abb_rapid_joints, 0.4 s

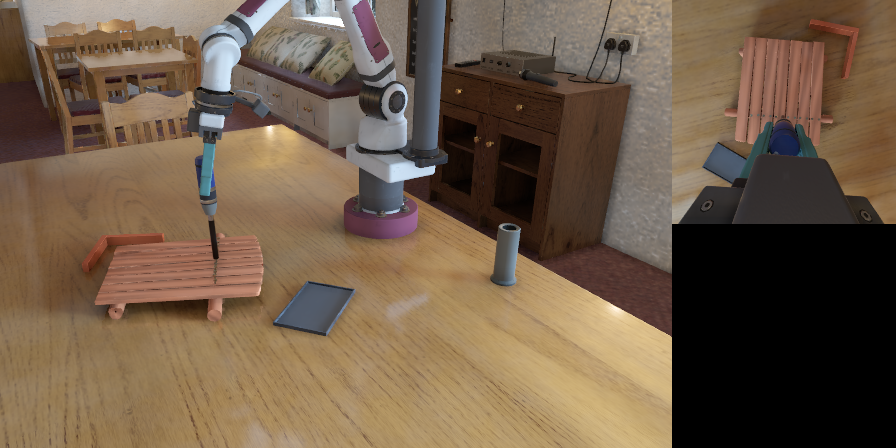R joints -10 19 106 -22 53 22, 410 50 188, 18 -7 -98, -35 -94 0, 30. Camera 664 1038 550, -43 -81 -41, -88 47 -1
MoveAbsJ [-10.3,19.0,106.4,-21.9,52.9,21.9], vmax, fine, tool0;
g_MoveTo 30.4;

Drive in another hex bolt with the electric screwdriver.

MoveAbsJ [-10.2,19.6,106.9,-21.8,51.4,22.6], vmax, fine, tool0;
g_MoveTo 20.4;
